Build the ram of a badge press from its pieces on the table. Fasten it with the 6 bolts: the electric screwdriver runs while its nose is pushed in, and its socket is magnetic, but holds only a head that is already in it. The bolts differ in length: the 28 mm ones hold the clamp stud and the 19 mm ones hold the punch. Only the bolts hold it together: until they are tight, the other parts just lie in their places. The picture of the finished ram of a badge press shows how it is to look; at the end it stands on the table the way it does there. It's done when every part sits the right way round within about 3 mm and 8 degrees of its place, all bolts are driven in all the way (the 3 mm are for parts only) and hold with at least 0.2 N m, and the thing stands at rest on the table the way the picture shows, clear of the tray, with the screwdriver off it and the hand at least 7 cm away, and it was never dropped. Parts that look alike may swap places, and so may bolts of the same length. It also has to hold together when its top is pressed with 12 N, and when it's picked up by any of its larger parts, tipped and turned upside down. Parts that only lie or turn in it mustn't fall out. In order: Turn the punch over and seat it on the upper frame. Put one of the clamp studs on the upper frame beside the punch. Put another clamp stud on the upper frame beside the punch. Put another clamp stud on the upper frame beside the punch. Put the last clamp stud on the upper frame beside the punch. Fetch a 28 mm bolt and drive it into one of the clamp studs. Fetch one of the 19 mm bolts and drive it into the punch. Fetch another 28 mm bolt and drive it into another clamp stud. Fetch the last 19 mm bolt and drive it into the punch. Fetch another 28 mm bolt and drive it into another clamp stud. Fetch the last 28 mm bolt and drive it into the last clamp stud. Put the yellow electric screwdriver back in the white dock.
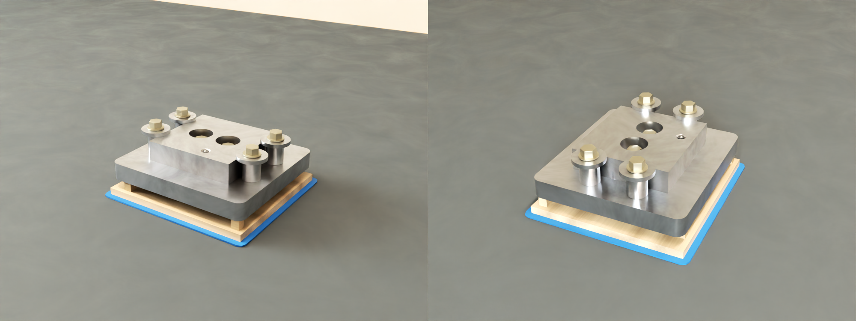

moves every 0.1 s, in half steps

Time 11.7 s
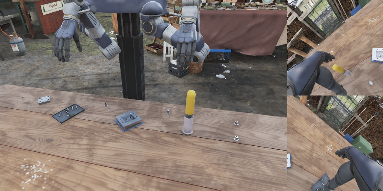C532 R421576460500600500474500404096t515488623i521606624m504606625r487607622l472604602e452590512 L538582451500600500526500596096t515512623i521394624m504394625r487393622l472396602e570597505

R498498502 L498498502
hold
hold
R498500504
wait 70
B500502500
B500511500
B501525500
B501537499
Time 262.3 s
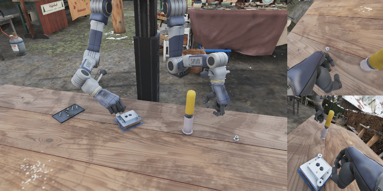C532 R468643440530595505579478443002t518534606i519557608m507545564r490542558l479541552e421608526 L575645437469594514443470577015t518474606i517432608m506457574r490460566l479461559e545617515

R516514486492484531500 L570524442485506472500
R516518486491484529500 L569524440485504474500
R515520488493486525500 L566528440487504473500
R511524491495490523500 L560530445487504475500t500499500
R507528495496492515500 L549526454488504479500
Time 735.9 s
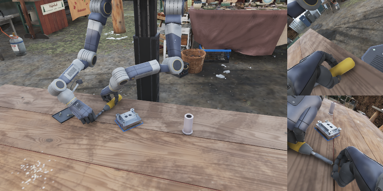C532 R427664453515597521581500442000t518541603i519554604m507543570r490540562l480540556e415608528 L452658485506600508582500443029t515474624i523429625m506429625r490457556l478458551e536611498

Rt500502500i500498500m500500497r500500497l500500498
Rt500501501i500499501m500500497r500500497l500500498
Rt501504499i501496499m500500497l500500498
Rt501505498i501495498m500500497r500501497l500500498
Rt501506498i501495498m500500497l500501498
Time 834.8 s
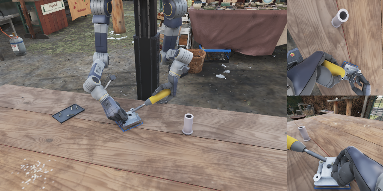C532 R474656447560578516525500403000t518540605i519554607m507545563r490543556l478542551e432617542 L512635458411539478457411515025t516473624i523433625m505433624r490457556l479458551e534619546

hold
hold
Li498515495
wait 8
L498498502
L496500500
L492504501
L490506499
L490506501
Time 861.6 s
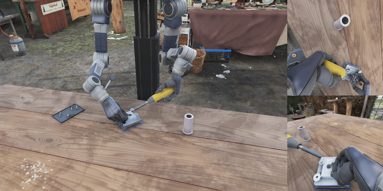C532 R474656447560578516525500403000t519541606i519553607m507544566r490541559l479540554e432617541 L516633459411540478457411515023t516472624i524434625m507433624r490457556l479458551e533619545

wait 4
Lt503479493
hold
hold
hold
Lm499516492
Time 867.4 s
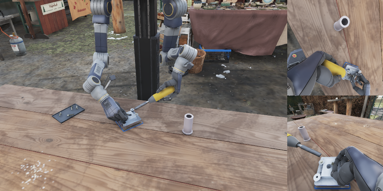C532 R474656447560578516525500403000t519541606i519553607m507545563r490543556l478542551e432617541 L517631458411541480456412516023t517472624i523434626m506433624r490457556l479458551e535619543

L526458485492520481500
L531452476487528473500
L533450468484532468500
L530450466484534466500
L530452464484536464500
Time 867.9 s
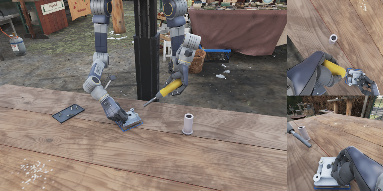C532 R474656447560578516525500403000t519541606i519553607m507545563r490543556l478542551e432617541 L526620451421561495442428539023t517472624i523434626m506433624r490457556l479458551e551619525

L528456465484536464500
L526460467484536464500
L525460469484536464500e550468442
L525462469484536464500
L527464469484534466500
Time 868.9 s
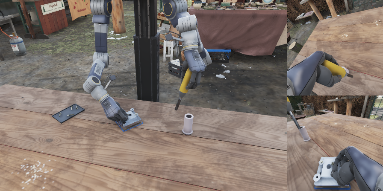C532 R474656447560578516525500403000t519541606i519553607m507545563r490543556l478542551e432617542 L542603434479598506456485588023t517472625i523434625m506434624r490457556l479458551e573603499

L519482476486530469500
L514490484489522477500
L509498491492514485500i499510497
L502500498
L498502502498502498500
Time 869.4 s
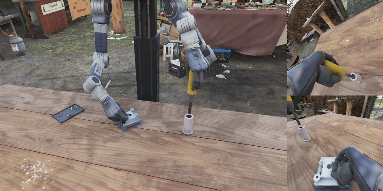C532 R474656447560578516525500403000t519541606i519553607m507545563r490543556l478542551e432617542 L547602428502600499474501597023t517472625i524434625m506434624r490457556l479458551e578601500

hold
hold
Lt502478493
hold
L498496502
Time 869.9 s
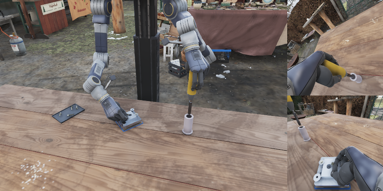C532 R474656447560578516525500403000t519541606i519553607m507545563r490543556l478542551e432617542 L547602428503600499475502597023t517472625i524434625m507434624r490457556l479458551e578601500

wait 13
Rt499505497
hold
hold
hold
hold
hold
hold
hold
hold
Lt502478493
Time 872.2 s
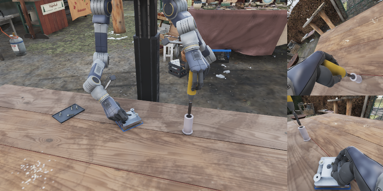C532 R474656447560578516525500403000t519541606i519553607m507545563r490543556l478542551e432617542 L547602428502600499475502597023t517472625i524434625m507434624r490457556l479458551e578601500

L500498502502500502500
L502502502502500504500
L502512502503500506500
L500524502505500507500
L498534500505500505500
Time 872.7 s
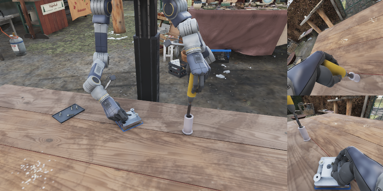C532 R474656447560578516525500403000t519541606i519553607m507545563r490543556l478542551e432617542 L547606428498600502475498597023t517472625i524434625m507434624r490457556l479458551e577603502

L498542500
L498548502500500502500
L498546504e488522534
L501542506
L501538506
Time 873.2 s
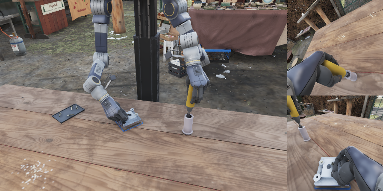C532 R474656447560578516525500403000t519541606i519553607m507545563r490543556l478542551e432617542 L547618427497600503475496597023t518472625i524434625m506434624r490457556l479458551e573608510

L500530504
L500522504
L500514502
L498510500
L498506500
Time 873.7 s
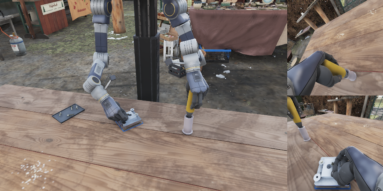C532 R474656447560578516525500403000t518541606i519553607m507545563r490543556l478542551e432617541 L548625428497600503475497597023t518473625i524435625m506434624r490457556l479458551e570611515

L498506502t501477492
Rt500505497 Lt501476492
Lt501475492
L498506502t501474491i498510497m499516492
Lt501473491
Li498511497
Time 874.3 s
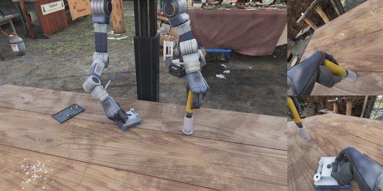C532 R474656448560578516525500403000t518541606i519553607m507545563r490543556l478542551e432617541 L548625427497600502475497597023t518473625i523435625m506435623r490457556l479458551e570611514

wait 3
Lt500473491
L500506502
L498504496
L499502494t500474491
L504500496
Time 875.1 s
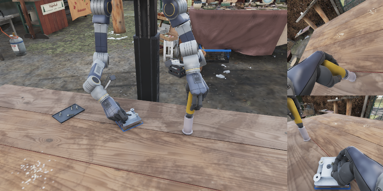C532 R474656447560578516525500403000t518541606i520553607m507545563r490543556l478542551e432617541 L548626426497600503475496597023t517473625i523435625m506435624r490457556l479458551e571611514

L508494503i499510497
L509492511t501475492m500515493
L506494513e505502509
L500496514
L492496515t500476492i498510497
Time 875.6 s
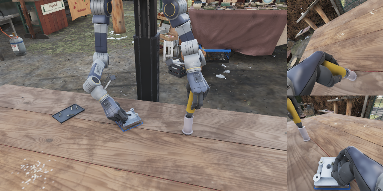C532 R474656447560578516525500403000t518541606i520553607m507545563r490543556l478542551e432617542 L548626428496600502475497597023t518473625i524435625m507434624r490457556l479458551e571611516

L485498512t500477493
L483498506i498510497
L484498498
L491498495i498509497
Rt501505497 L500498500
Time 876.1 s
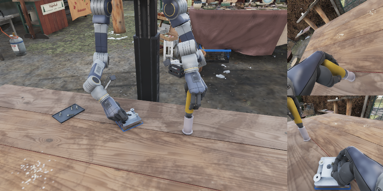C532 R474656447560578516525500403000t518541606i520553607m507545563r490543556l478542551e432617542 L546626427497600503475497597023t516473625i523435625m506434624r490457556l479458551e571611514

L507498505m499515493
L507500505
L502502504t502477493
Lt502477492
Lm500516493
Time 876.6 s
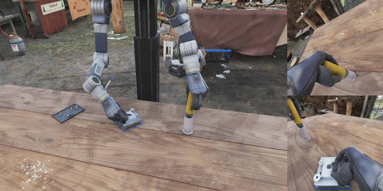C532 R474656447560578516525500403000t518541606i520553607m507545563r490543556l478542551e432617541 L548627427497600503475497597023t517472625i523434625m506434624r490457556l479458551e570611515

L498498504i499510497
Lt501476492i499511497
Lt501475491m500516492
hold
hold
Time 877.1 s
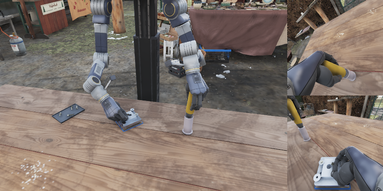C532 R474656447560578516525500403000t518541606i520553607m507545563r490543556l478542551e432617541 L548627427497600503475497597023t517472625i524434625m507434624r490457556l479458551e570611515

Lt501476492
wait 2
L498498502
L498502502t500484495i499507498m499511495
L498502502t500496499i500502500m500503499
L498502502t500501500i500499500m500499500
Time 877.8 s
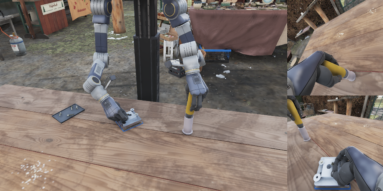C532 R474656447560578516525500403000t519541606i520553607m507545563r490543556l478542551e432617541 L547627427497600503475497597025t517473625i524434625m506434624r490457556l479458551e570612515

Lt500502500i500498500m501497500
Lt500503500i500496500m500496500
Rt500505498 L498500502t499507500i500493500m500492501r500501503l500501502
Lr500502506l500501504
Lt498504500m500497501r500503507l500501504
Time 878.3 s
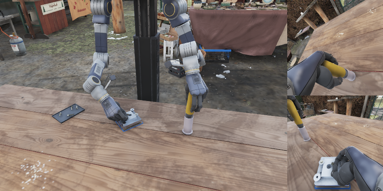C532 R474656447560578516525500403000t518542606i520552607m507545563r490543556l478542551e432617542 L547627427497600503475496597040t517481625i524426625m507425625r490458560l479459554e570612515

Rt500505497 Lr500502506l500501505
Lr500501504l500501504
Lt499505500i500495500m500495500r500500503l500501504
Lt500507500i500493500m500492500
hold
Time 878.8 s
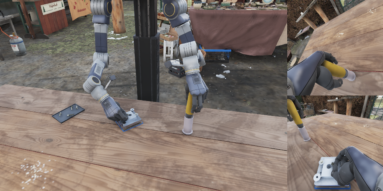C532 R474656447560578516525500403000t518542606i520552607m507545563r490543556l478542551e432617541 L547627427497600503475496597051t515486625i524420625m507420625r490460566l479461559e570612515

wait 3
Lt500503500i500497500m500498500
L500498502
L500496502
hold
L498492502
L498472504
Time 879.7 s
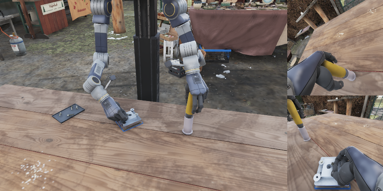C532 R474656447560578516525500403000t518542606i520552607m507545563r490543556l478542551e432617541 L547627427497600503475496597059t515490625i524416625m507416625r490460566l479461560e570611515

L498450504
L500434504
L500426504e531466454
L503422506
L501428506
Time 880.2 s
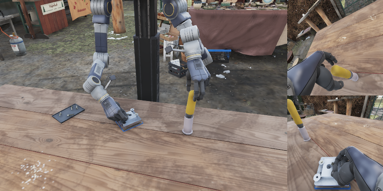C532 R474656447560578516525500403000t518542606i520552607m507545563r490543556l478542551e432617541 L548612428497600503475497597059t515490625i524416625m507416625r490460566l479461560e576604505

L498440504
L496456502
Ri500496498 L496478500
L498492502
hold
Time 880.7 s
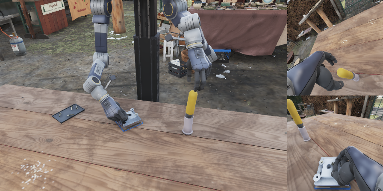C532 R474656447560578516525500403000t518542606i519552607m507545563r490543556l478542551e432617541 L547600428496600503475496597059t515490625i524416625m507416625r490460566l479461560e578600498

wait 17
Rt501506496
hold
hold
hold
hold
hold
hold
hold
hold
hold
hold
hold
hold
hold
hold
hold
Ri501496499
hold
hold
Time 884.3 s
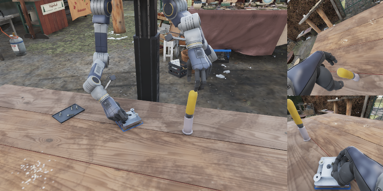C532 R474656447560578516525500403000t518542606i520552607m507545563r490543556l478542551e432617541 L547600428497600503475496597059t515490625i524416625m507416625r490460566l479461560e578600498

hold
hold
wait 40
R498496502
R500496502
R502496502
